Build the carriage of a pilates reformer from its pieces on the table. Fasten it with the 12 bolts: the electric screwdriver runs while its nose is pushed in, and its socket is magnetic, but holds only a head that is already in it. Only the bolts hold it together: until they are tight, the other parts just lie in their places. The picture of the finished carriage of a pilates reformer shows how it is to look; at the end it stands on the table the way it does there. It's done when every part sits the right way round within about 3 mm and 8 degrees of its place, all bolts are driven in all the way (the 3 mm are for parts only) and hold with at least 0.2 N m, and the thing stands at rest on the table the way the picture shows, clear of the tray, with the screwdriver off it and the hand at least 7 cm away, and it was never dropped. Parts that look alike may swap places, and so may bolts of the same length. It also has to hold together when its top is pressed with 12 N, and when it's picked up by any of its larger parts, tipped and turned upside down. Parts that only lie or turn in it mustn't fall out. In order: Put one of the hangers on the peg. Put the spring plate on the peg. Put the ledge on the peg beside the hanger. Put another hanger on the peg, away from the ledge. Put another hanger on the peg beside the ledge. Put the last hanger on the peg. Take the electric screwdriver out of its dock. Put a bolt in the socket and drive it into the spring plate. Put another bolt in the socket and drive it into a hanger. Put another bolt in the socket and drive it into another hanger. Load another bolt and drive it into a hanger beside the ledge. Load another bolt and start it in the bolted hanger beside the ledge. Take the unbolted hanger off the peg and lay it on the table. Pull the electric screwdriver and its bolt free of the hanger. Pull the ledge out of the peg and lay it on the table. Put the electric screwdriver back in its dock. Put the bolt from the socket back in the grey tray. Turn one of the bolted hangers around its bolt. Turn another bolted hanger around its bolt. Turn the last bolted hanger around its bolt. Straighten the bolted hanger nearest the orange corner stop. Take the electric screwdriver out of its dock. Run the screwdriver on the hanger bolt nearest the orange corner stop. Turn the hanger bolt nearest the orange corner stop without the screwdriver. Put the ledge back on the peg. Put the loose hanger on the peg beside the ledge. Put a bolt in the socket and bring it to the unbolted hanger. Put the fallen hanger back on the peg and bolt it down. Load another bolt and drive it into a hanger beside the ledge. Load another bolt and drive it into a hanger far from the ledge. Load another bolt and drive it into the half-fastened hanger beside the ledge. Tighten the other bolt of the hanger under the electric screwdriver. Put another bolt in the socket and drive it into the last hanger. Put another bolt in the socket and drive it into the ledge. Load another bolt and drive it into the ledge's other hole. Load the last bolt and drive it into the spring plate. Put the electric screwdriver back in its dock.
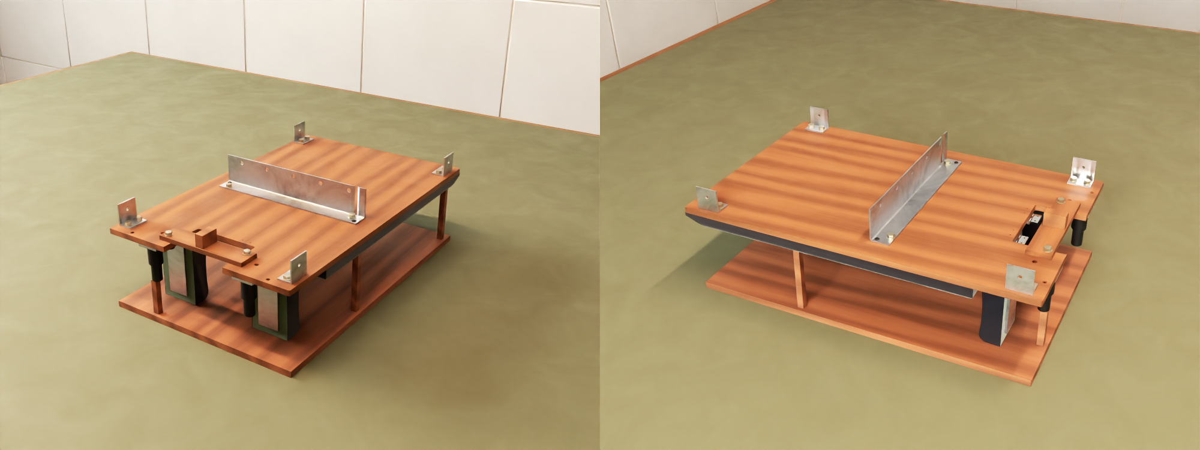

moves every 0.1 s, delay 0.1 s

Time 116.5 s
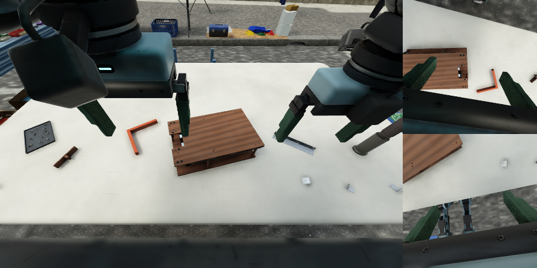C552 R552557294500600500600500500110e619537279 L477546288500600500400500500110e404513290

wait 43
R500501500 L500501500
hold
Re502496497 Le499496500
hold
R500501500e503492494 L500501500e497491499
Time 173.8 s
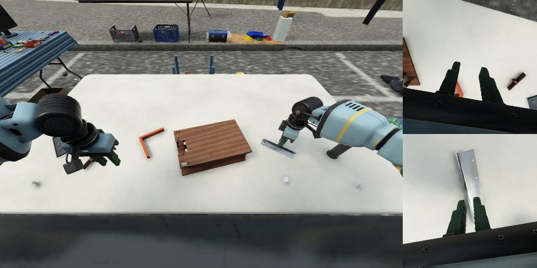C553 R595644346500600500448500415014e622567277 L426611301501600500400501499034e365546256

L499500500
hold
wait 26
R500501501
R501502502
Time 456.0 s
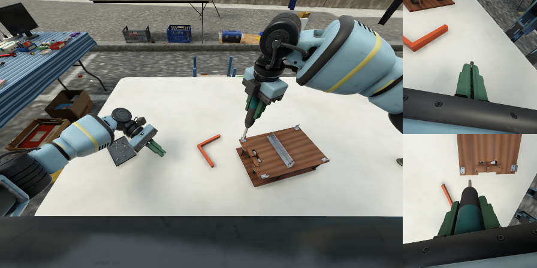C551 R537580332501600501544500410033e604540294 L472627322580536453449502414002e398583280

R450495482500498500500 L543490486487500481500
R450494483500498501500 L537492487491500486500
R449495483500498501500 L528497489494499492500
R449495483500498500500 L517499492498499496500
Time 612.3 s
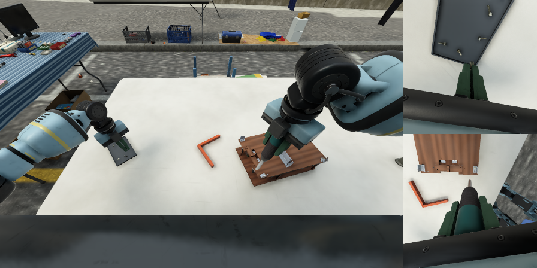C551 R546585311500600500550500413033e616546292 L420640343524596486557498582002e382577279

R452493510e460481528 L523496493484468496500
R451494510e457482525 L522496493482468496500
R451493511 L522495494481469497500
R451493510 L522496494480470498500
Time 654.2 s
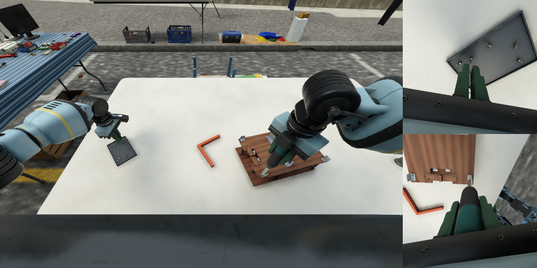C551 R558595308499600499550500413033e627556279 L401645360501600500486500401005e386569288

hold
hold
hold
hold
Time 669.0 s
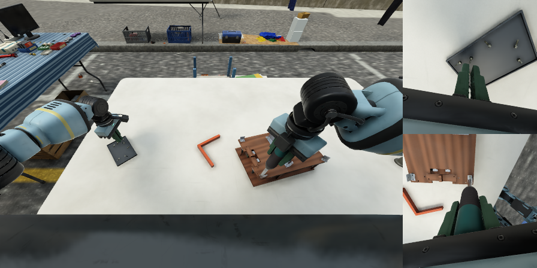C551 R558596308499600499550500413033e628556279 L401645360501600500486500401005e386569288

hold
hold
hold
hold
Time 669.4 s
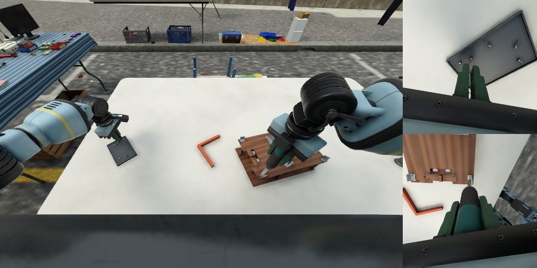C551 R558596308499600499550500413033e628556279 L401645360501600500486500401005e386569288

hold
hold
hold
hold
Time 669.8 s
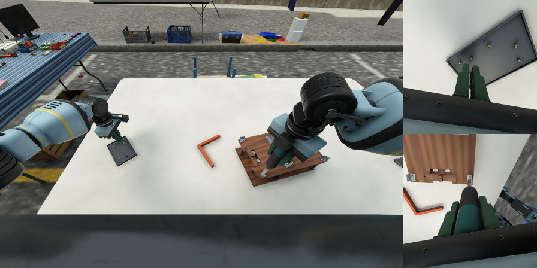C551 R558596308499600499550500413033e628556279 L401645360501600500486500401005e386569288

hold
hold
hold
hold
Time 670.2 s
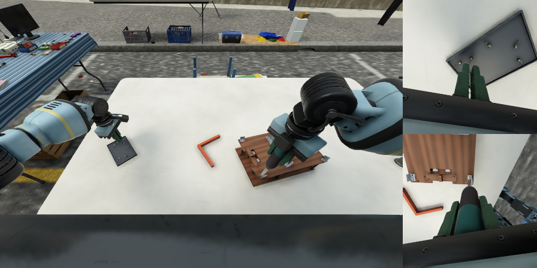C551 R558596308499600499550500413033e628556279 L401645360501600500486500401005e386569288

hold
hold
hold
hold
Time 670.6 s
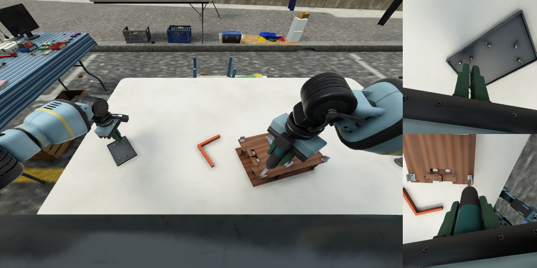C551 R558596308499600499550500413033e628556279 L401645360501600500486500401005e386569288

hold
hold
hold
hold
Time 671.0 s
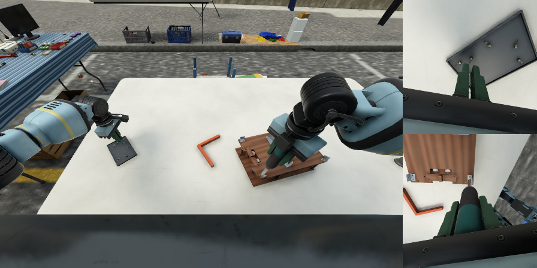C551 R558596308499600499550500413033e628556279 L401645360501600500486500401005e386569288

hold
hold
hold
hold
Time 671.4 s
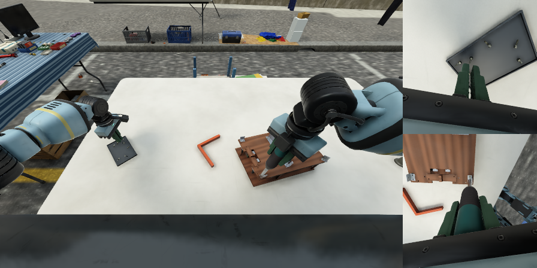C551 R558596308499600499550500413033e628556279 L401645360501600500486500401005e386569288

hold
hold
hold
hold
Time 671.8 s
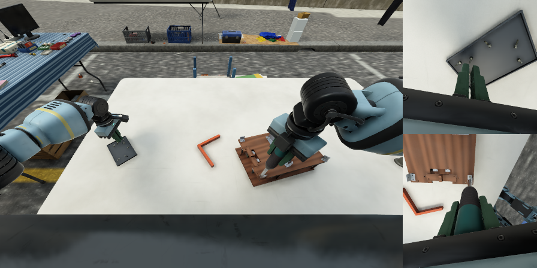C551 R558596308499600499550500413033e628556279 L401645360501600500486500401005e386569288

hold
hold
hold
hold
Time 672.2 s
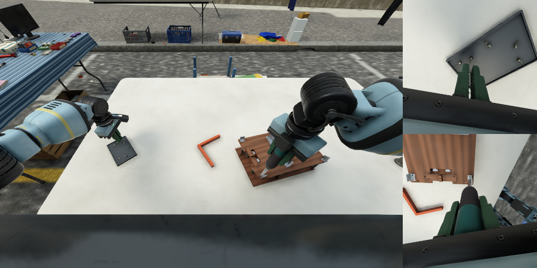C551 R558596308499600499550500413033e628556279 L401645360501600500486500401005e386569288

hold
hold
hold
hold
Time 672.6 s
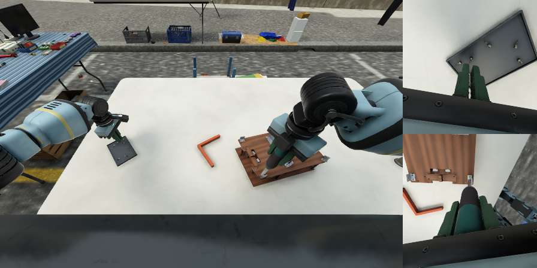C551 R558596308499600499550500413033e628556279 L401645360501600500486500401005e386569288

hold
hold
hold
hold
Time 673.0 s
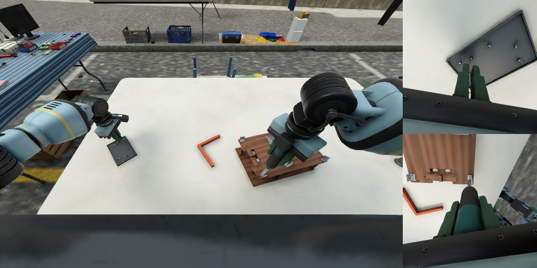C551 R558596308499600499550500413033e628556279 L401645360501600500486500401005e386569288

hold
hold
hold
hold
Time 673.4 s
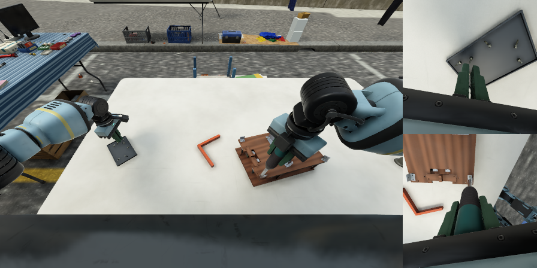C551 R558596308499600499550500413033e628556279 L401645360501600500486500401005e386569288

hold
hold
hold
hold
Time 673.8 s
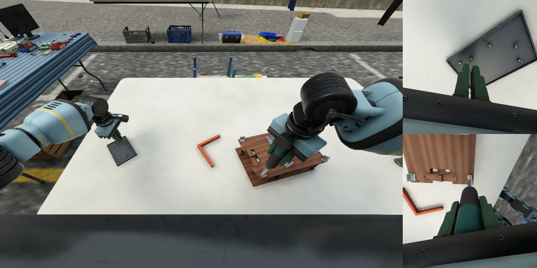C551 R558596308499600499550500413033e628556279 L401645360501600500486500401005e386569288

hold
hold
hold
hold
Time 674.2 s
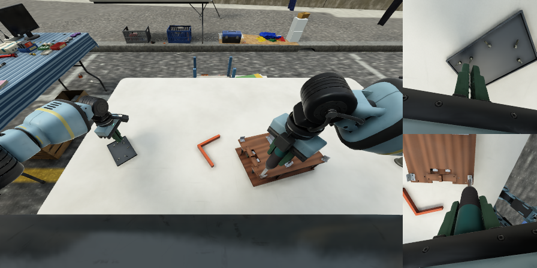C551 R558596308499600499550500413033e628556279 L401645360501600500486500401005e386569288

hold
hold
hold
hold
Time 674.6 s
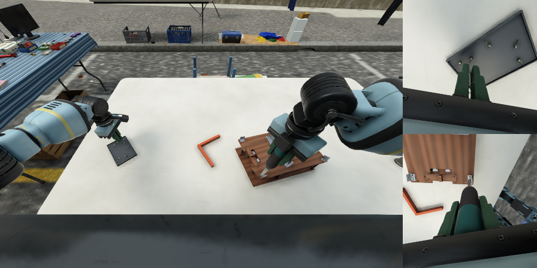C551 R558596308499600499550500413033e628556279 L401645360501600500486500401005e386569288

hold
hold
hold
R500499500
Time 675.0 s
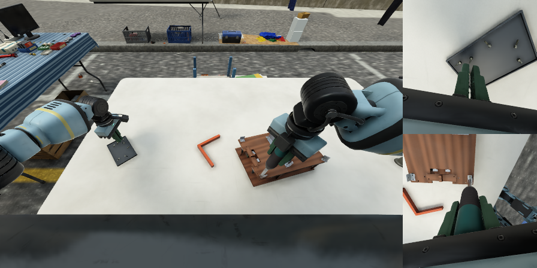C551 R558596308499600499550500413033e628556279 L401645360501600500486500401005e386569288

R499499500
hold
hold
hold
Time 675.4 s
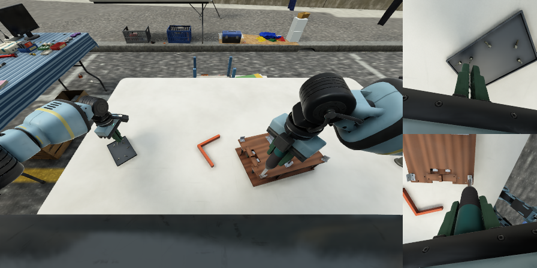C551 R557596308500600500550500413033e627556280 L401645360501600500486500401005e386569288

hold
hold
hold
hold
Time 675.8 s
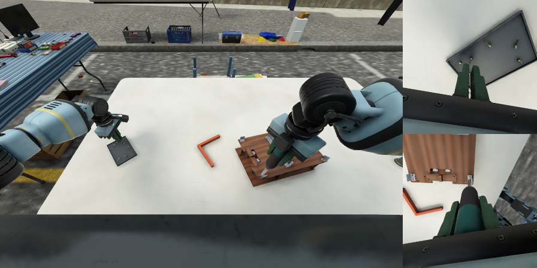C551 R557596308500600500550500413033e627556280 L401645360501600500486500401005e386569288

hold
hold
hold
hold
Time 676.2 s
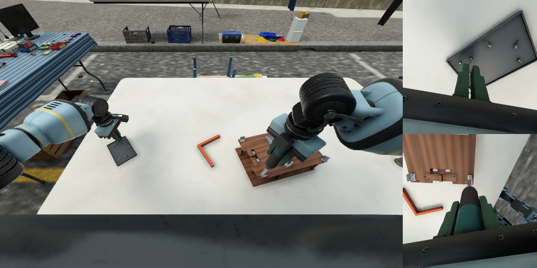C551 R557596308500600500550500413033e627556280 L401644360501600500486500401005e386569288

hold
hold
hold
hold
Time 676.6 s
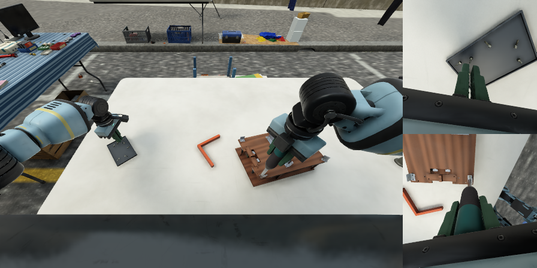C551 R557596308500600500550500413033e627556280 L401644360501600500486500401005e386569288

hold
hold
hold
hold
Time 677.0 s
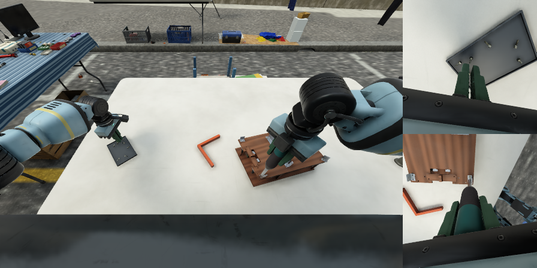C551 R557596308500600500550500413033e627556280 L401644360501600500486500401005e386569288

hold
hold
hold
hold
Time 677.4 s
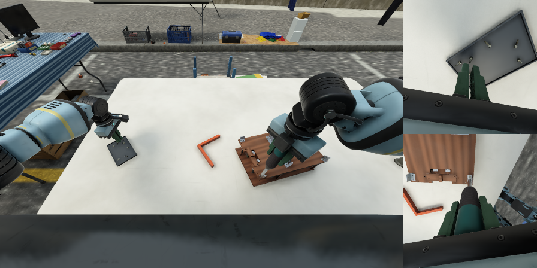C551 R557596308500600500550500413033e627556280 L401644360501600500486500401005e386569288

hold
hold
hold
hold
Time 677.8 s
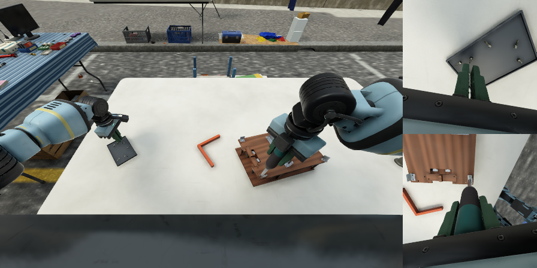C551 R557596308500600500550500413033e627556280 L401644360501600500486500401005e386569288

hold
hold
hold
hold
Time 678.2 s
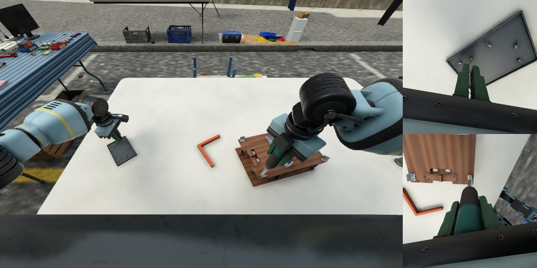C551 R557596308500600500550500413033e627556280 L401644360501600500486500401005e386569288

hold
hold
hold
hold
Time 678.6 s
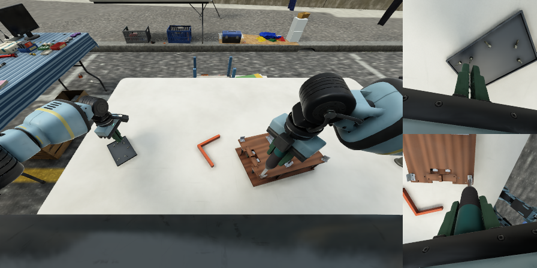C551 R557596308500600500550500413033e627556280 L401644360501600500486500401005e386569288

hold
hold
hold
hold
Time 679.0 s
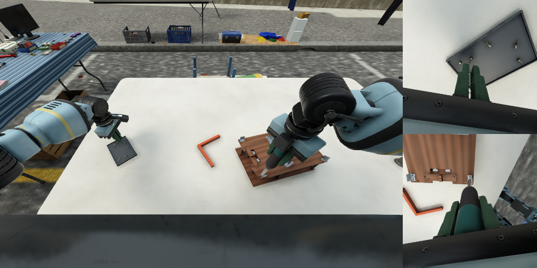C551 R557596308500600500550500413033e627556280 L401644360501600500486500401005e386569288

hold
hold
hold
hold
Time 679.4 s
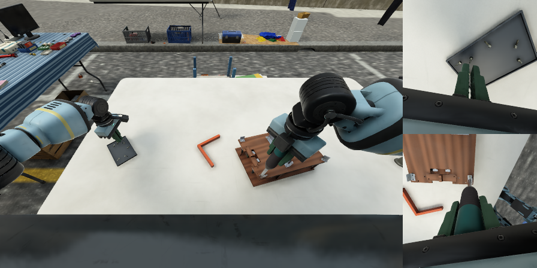C551 R557596308500600500550500413033e627556280 L401644360501600500486500401005e386569288

hold
hold
hold
hold
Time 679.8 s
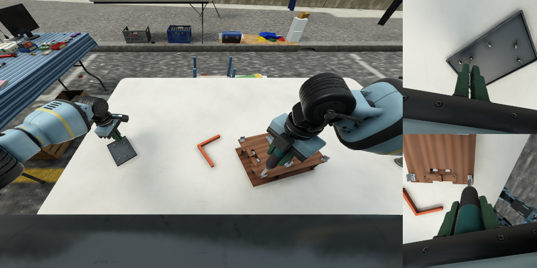C551 R557596308500600500550500413033e627556280 L401644360501600500486500401005e386569288

hold
hold
hold
R500499500502500499500
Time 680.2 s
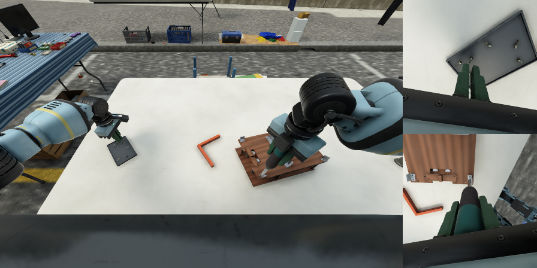C551 R557596308500600500550500413033e627556280 L401644360501600500486500401005e386569288

hold
hold
hold
R500497500
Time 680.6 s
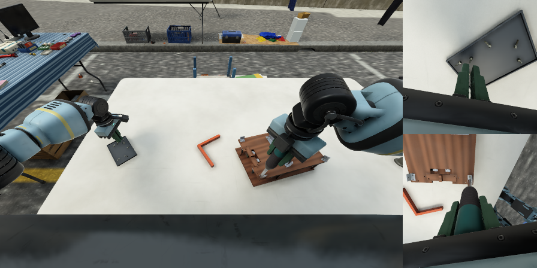C551 R557596307500600500550500413033e627556280 L401644360501600500486500401005e386569288

R500495500
hold
hold
hold
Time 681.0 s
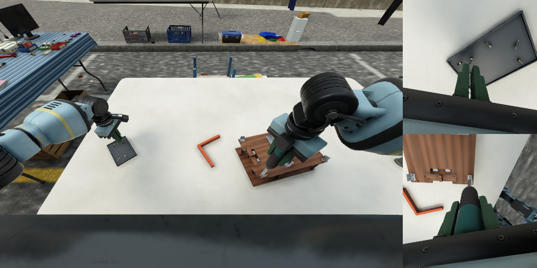C551 R557595307500600500550500413033e627556279 L401644360501600500486500401005e386569288

hold
hold
hold
hold
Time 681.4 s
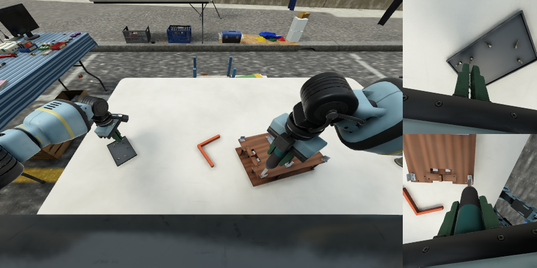C551 R557595307500600500550500413033e627556280 L401644360501600500486500401005e386569288

hold
hold
hold
hold
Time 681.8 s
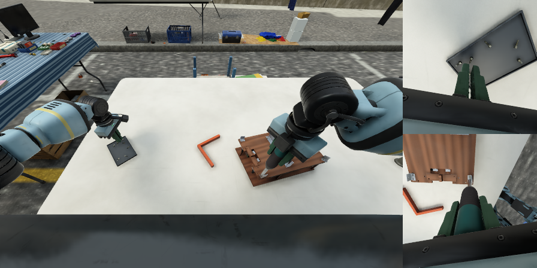C551 R557595307500600500550500413033e627556280 L401644360501600500486500401005e386569288

hold
hold
hold
hold
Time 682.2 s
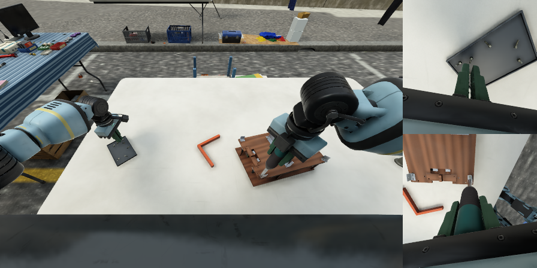C551 R557595307500600500550500413033e627556280 L401644360501600500486500401005e386569288

hold
hold
hold
hold
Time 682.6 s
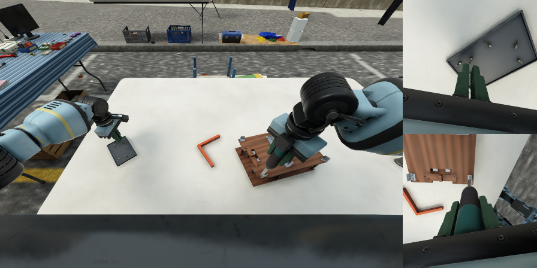C551 R557595307500600500550500413033e627556280 L401645360501600500486500401005e386569288

hold
hold
hold
R500497500501500499500
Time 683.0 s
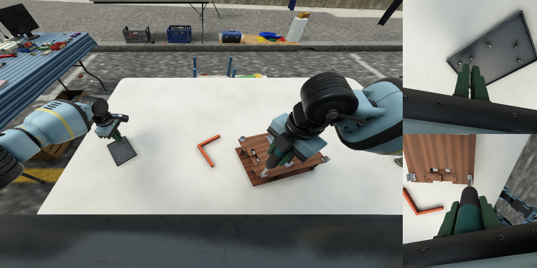C551 R557595307500600500550500413033e627556280 L401645360501600500486500401005e386569288

hold
hold
hold
hold
